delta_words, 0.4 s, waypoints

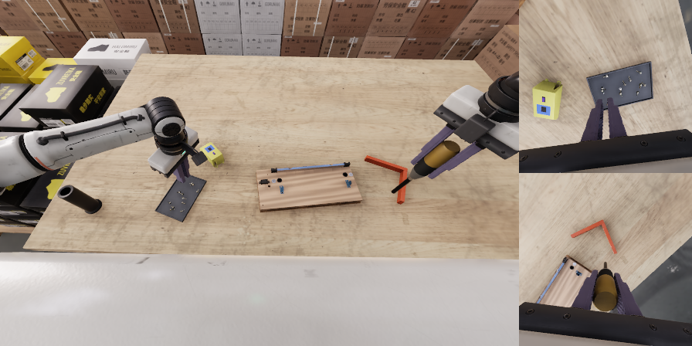R 384 391 257, 0 100 0, 54 0 -84, 34. L -235 541 317, -19 98 6, -45 -4 -89, 11. Base. Camera 589, 0 86 52, 100 0 0

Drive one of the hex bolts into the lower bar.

R up 1 close 10 L right 2 down 16 tipaway 2 ccw 10 B500500500
